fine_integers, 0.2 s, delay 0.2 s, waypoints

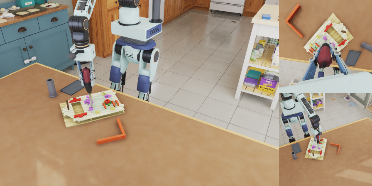R 616 158 183, -2 2 -100, 43 -90 -2, 34. Base. Camera 1338 923 773, -71 -46 -54, -54 84 0
61650,15812,18295,-30453,-6939,180,3393,0,0,0

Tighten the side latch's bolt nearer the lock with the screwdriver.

61509,15663,18061,-30483,-6930,286,0,1,-27,0
